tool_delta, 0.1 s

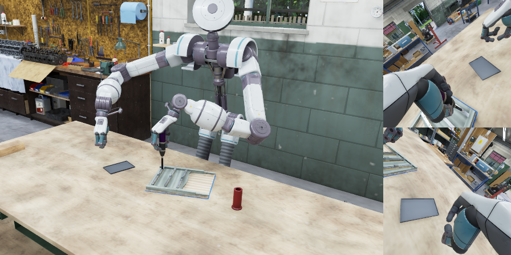R -480 754 1787, -1 100 0, -7 0 -100, 0, tips 24 44 133, 27 73 135, 8 54 93. L -143 690 1665, 3 100 4, 72 -5 69, 23, tips 18 -30 152, 33 -70 154, 9 -76 153. Base. Camera 1608, 1 33 94, 100 -3 0

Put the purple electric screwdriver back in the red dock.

R500500500500500500501t500501500i500500500m500500499 L500500492500500500485t505463488i498512494m498521490 B500500500
